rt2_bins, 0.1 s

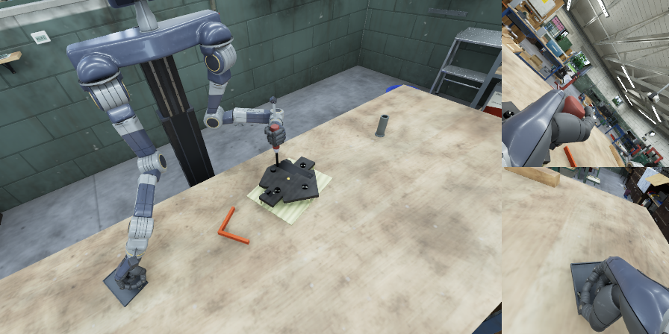R 478 -412 6, 30 2 -95, -19 -98 -8, 0, tips 17 40 106, 19 50 107, 7 45 63, -10 43 56, -22 42 51. L 338 226 255, 27 -96 8, -95 -28 -14, 0, tips 36 -64 102, 20 -35 72, 6 -34 72, -9 -29 69, -20 -28 67. Base. Camera 1006 -148 829, -67 30 -68, 50 86 -12

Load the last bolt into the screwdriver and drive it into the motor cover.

0 128 128 128 128 128 128 254 128 128 128 128 128 128 128 128 128 128 128 128 128 128 128 128 128 128 128 128 128 255 128 128 128 128 128 128 128 128 128 128 128 128 127 128 129 128 128 128
